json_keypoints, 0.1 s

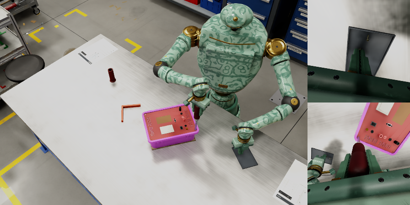R 495 -97 286, 0 -1 -100, -41 -91 0, 35. L 517 181 22, 10 5 -99, -49 87 0, 2. Base. Camera 1463 47 1521, -60 -24 -76, -31 95 -6
{"right": {"points": [494.3, -96.0, 406.3, 505.9, -71.8, 286.2, 483.6, -121.8, 286.4]}, "left": {"points": [504.6, 175.3, 141.0, 511.2, 190.9, 21.7, 521.9, 172.1, 21.8]}, "base": [0.0, 0.0, 0.000]}

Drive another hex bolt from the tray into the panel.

{"right": {"points": [494.9, -96.8, 405.7, 503.9, -77.5, 285.8, 486.8, -116.2, 285.7]}, "left": {"points": [512.6, 174.4, 167.7, 518.0, 180.8, 47.6, 529.0, 164.2, 48.8]}}
